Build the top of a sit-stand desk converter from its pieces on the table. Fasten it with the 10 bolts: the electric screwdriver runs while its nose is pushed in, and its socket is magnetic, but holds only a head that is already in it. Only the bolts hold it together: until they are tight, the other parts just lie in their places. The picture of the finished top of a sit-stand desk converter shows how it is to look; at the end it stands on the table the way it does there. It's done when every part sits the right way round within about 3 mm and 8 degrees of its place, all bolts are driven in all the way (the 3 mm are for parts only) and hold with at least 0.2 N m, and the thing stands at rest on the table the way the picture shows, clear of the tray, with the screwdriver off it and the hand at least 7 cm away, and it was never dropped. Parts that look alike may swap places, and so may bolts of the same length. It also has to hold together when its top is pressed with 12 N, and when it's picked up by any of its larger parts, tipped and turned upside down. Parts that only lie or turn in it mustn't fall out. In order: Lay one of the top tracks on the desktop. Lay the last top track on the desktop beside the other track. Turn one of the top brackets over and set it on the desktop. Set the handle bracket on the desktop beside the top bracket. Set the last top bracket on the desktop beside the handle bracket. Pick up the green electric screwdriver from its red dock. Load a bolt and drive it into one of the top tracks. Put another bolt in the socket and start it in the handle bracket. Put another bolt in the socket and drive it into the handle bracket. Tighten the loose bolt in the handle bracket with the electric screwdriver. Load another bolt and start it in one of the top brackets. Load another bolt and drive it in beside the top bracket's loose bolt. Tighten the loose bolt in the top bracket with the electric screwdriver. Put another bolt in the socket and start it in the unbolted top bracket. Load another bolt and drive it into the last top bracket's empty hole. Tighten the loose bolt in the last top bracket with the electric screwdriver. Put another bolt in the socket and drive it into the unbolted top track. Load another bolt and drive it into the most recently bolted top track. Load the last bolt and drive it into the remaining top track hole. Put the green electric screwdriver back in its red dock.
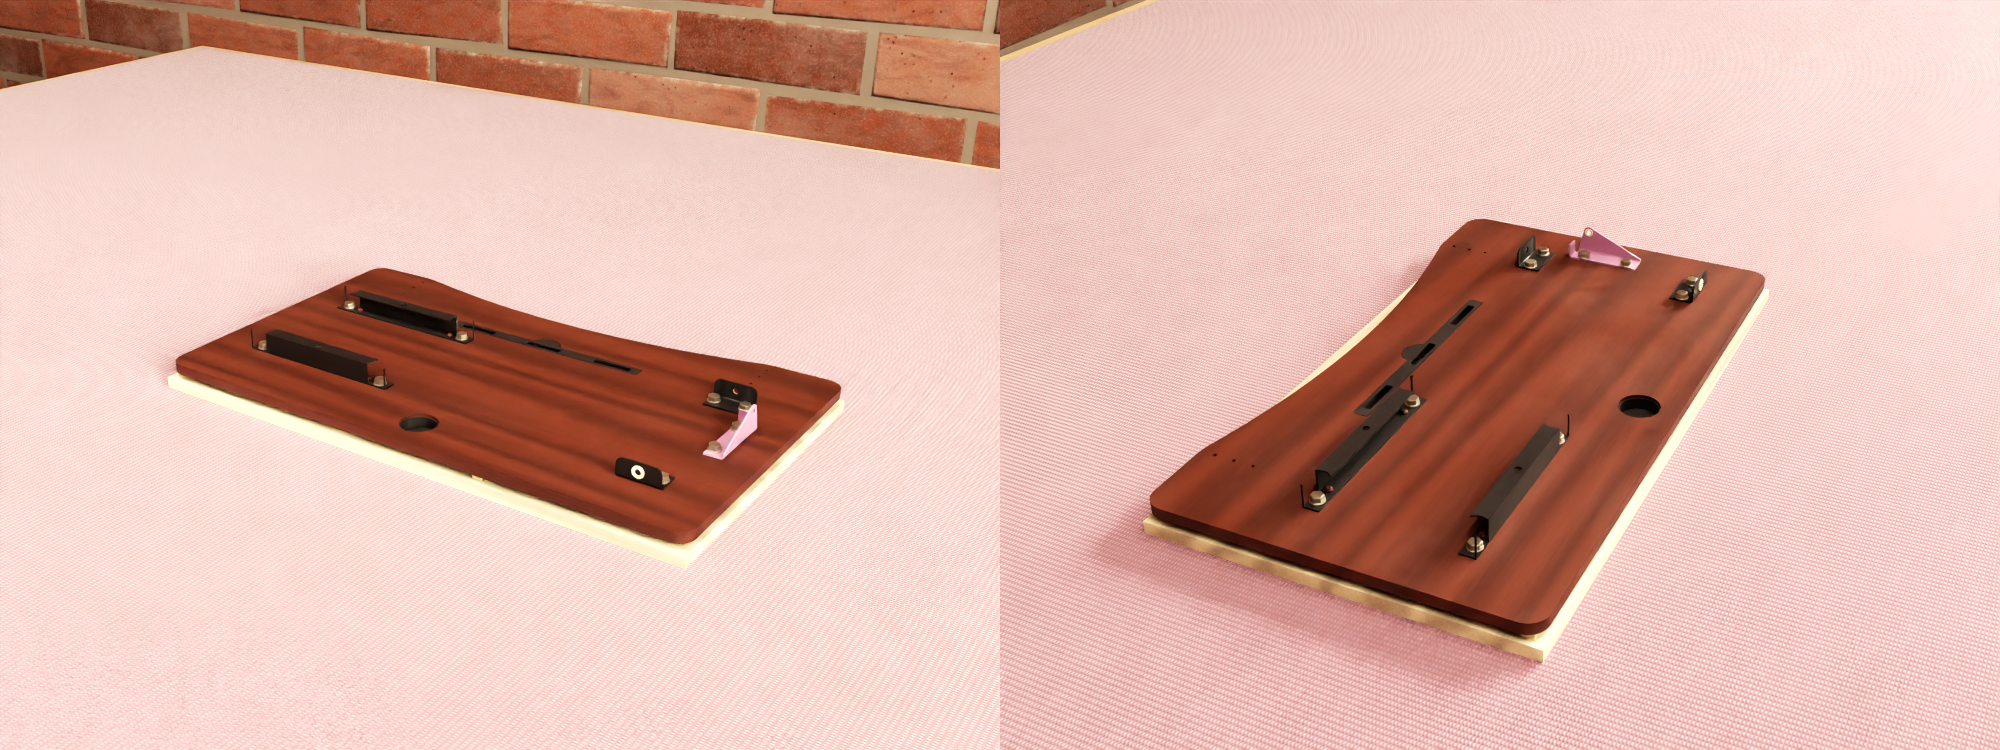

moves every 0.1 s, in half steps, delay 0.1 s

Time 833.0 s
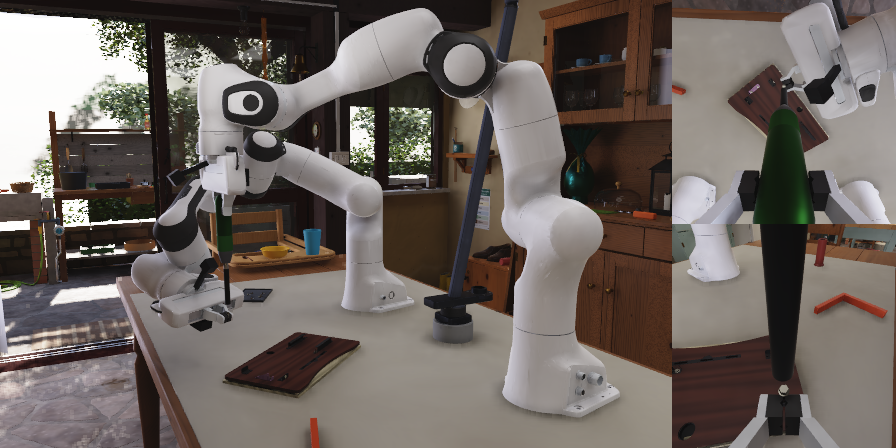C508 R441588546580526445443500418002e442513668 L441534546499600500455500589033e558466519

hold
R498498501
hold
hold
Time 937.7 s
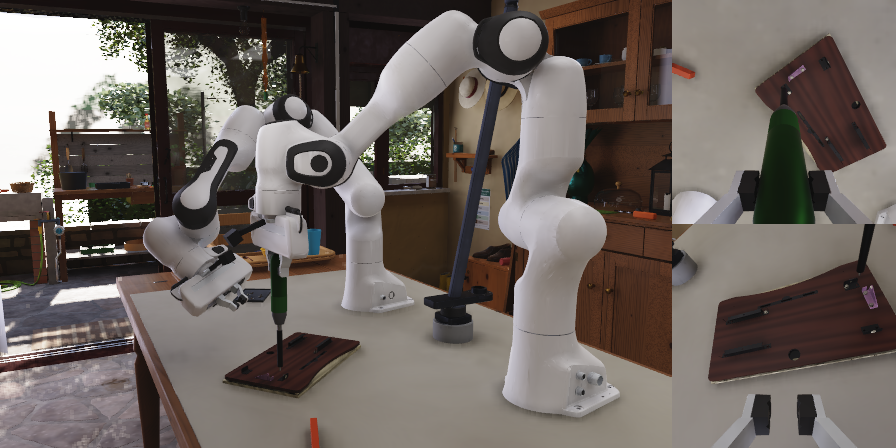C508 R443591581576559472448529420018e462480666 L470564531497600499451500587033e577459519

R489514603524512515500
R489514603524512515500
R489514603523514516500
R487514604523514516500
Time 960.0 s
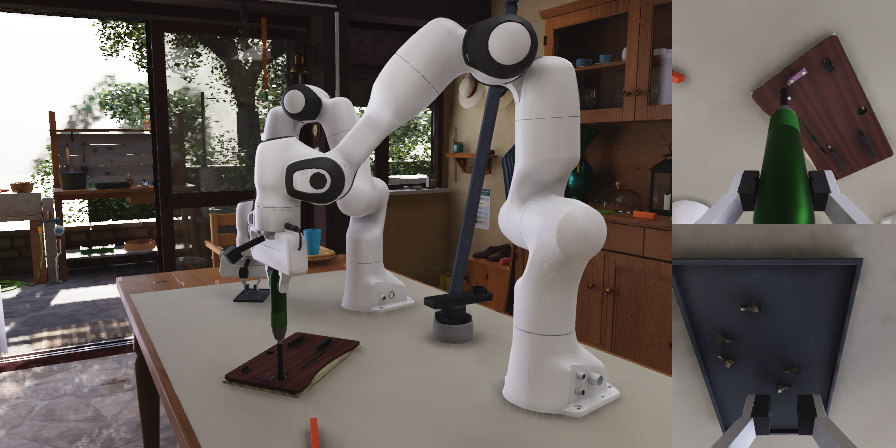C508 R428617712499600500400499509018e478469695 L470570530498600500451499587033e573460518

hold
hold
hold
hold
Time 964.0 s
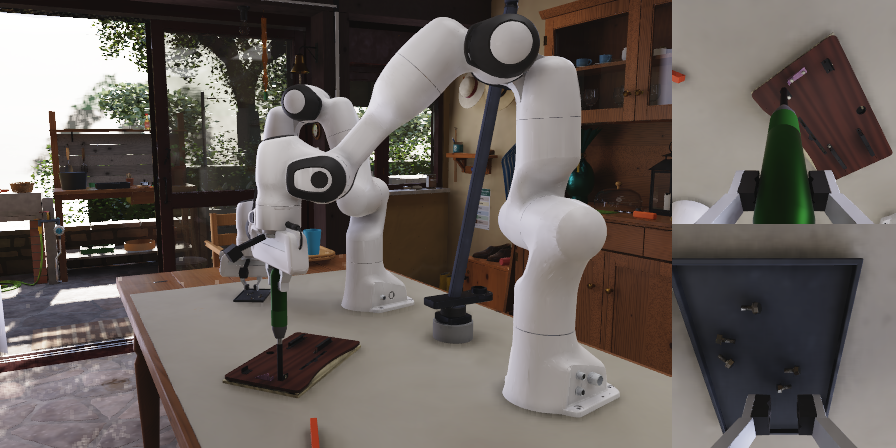C508 R428617712499600500400499509018e478469695 L470570530497600500451499587033e573460518

hold
hold
hold
hold
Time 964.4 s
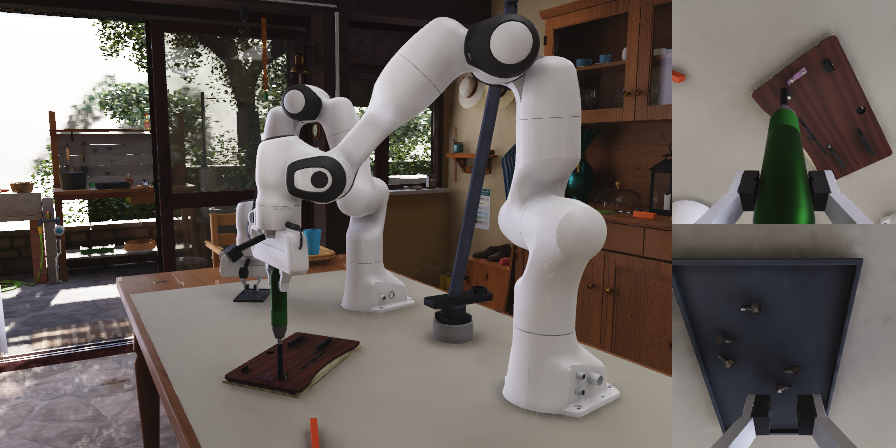C508 R428617712499600500400499509018e478469695 L470570530497600500451499587033e573460518

hold
hold
hold
hold
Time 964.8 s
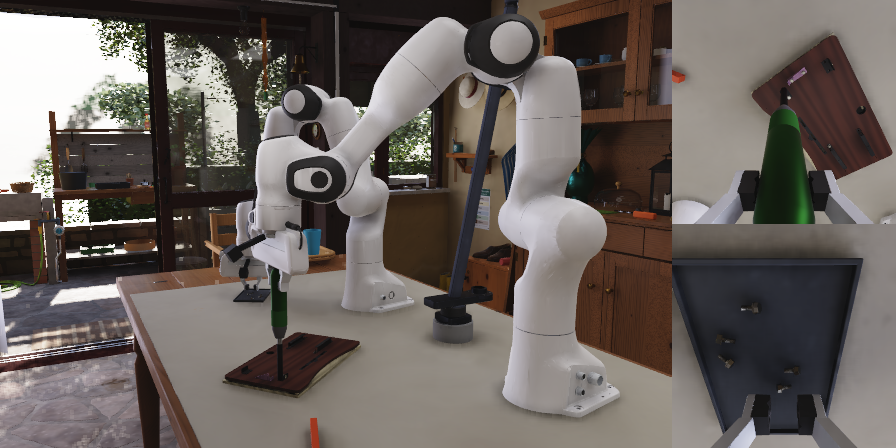C508 R428617712499600500400499509018e478469695 L470570530497600500451499587033e573460518

hold
hold
hold
hold
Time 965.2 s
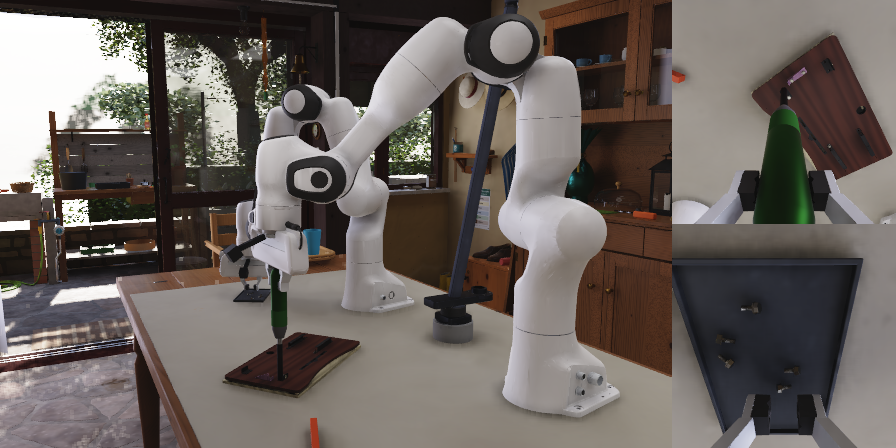C508 R428617712499600500400499509018e478469695 L470570530497600500451499587033e573460518

hold
hold
hold
hold
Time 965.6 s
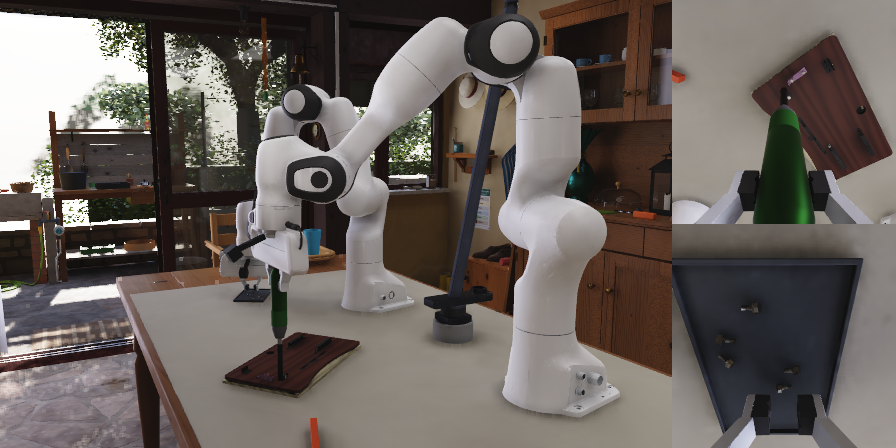C508 R428617712499600500400499509018e478469695 L470570530497600500451499587033e573460518

hold
hold
hold
hold
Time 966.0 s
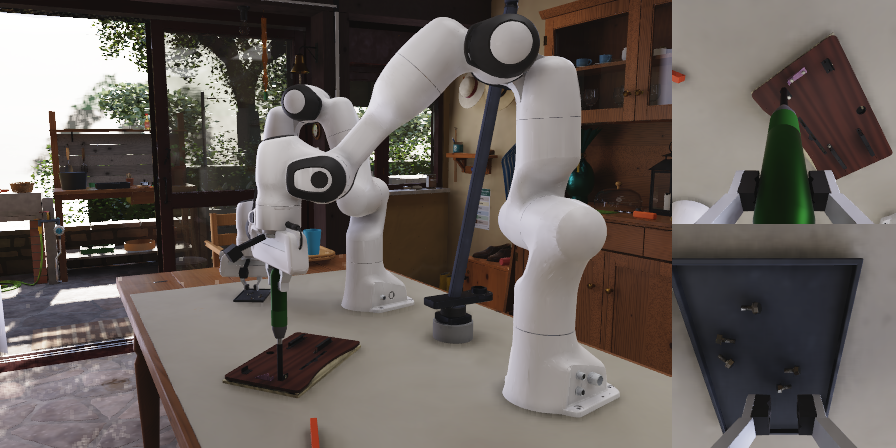C508 R428617712499600500400499509018e478469695 L470570530497600500451499587033e573460518

hold
hold
hold
hold
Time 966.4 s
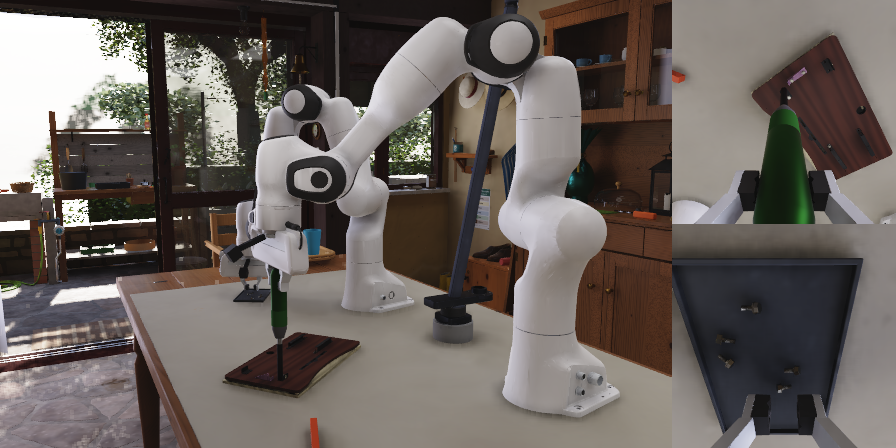C508 R428617712499600500400499509018e478469695 L470570530497600500451499587033e573460518

hold
hold
hold
hold
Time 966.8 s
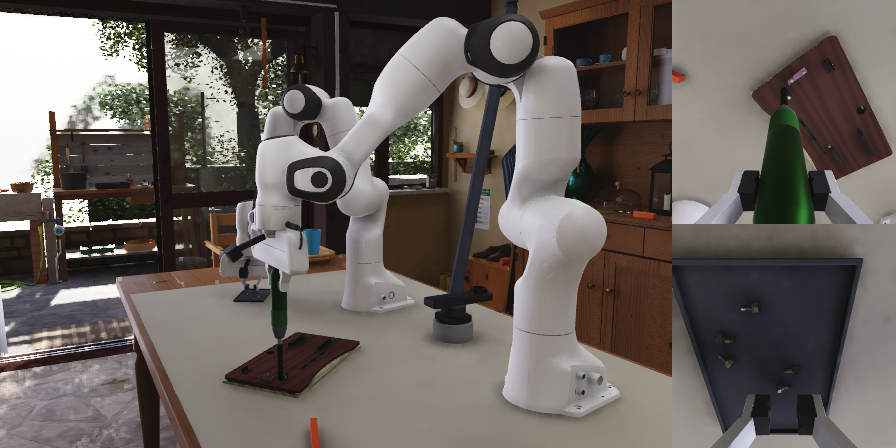C508 R428617712499600500400499509018e478469695 L470570530497600500451499587033e573460518

hold
hold
hold
hold
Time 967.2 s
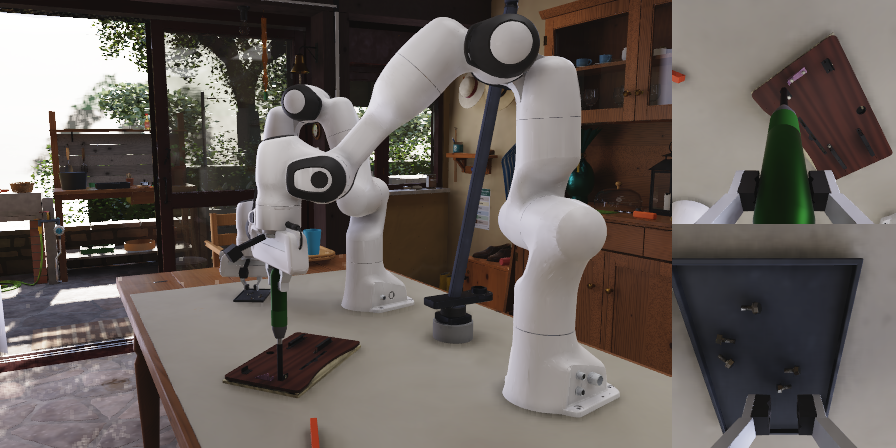C508 R428617712499600500400499509018e478469695 L470570530497600500451499587033e573460518

R498506501
R499514503
R501514502
R500508500
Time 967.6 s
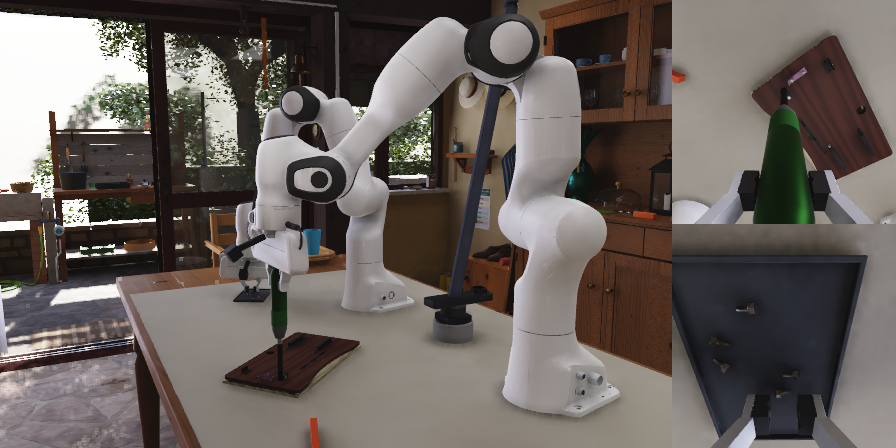C508 R428618712499600500400499509018e477470695 L470570530497600500451499587033e573460518

R500504500
R502504499
R502506499
R500506500
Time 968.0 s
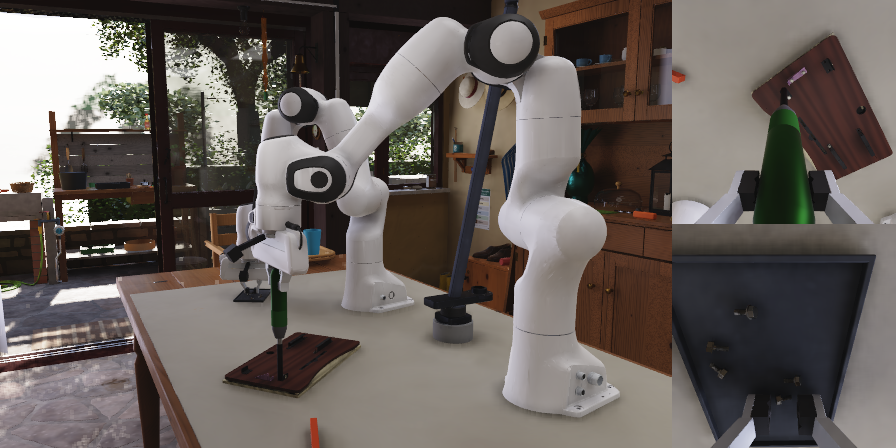C508 R428619712499600500400499509018e475471696 L470570530497600500451499587033e573460518

hold
hold
hold
hold
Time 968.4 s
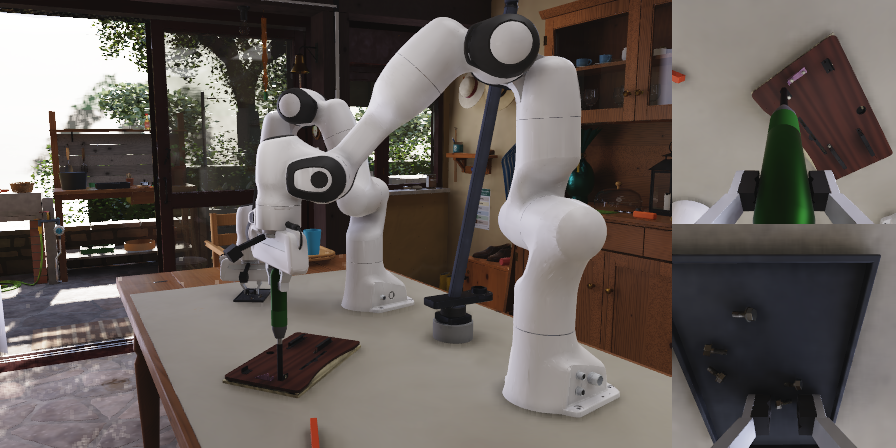C508 R428620712499600500400499509018e475471696 L470570530497600500451499587033e573460518

hold
hold
hold
hold
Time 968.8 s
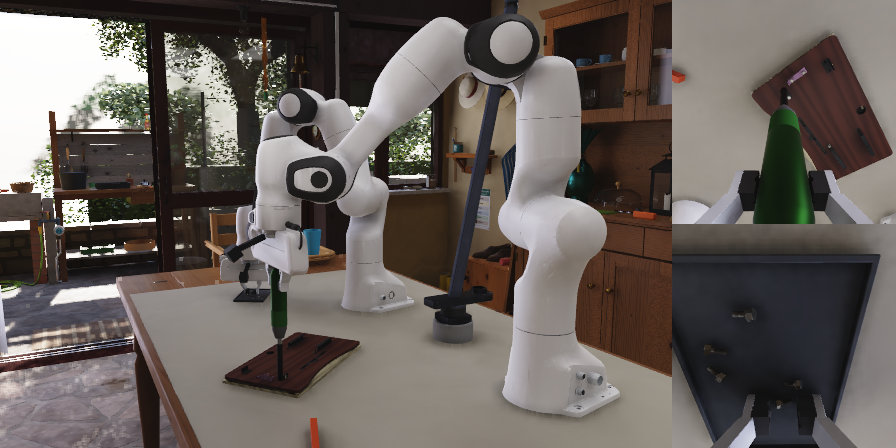C508 R428620712499600500400499509018e475471696 L470570530497600500451499587033e573460518

hold
hold
hold
hold
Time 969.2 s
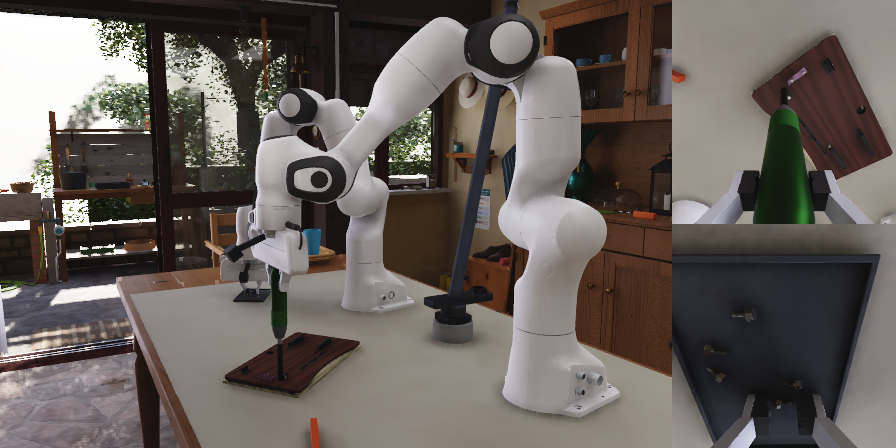C508 R428620712499600500400499509018e475471696 L470570530497600500451499587033e573460518

hold
hold
R500500500500500500497
hold
